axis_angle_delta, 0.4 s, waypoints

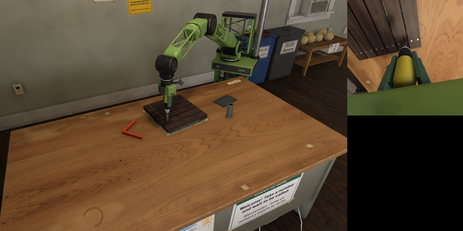R 1120 -74 165, -1 -1 -100, 50 86 -1, 33. Base. Camera 2144 479 876, -74 -37 -56, -44 90 -1

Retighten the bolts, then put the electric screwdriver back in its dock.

position: 0.0 0.1 -0.6; rotation: 0.51 -0.06 -0.86 0.9; gripper: 0.0
base: 0.0 0.0 0.0
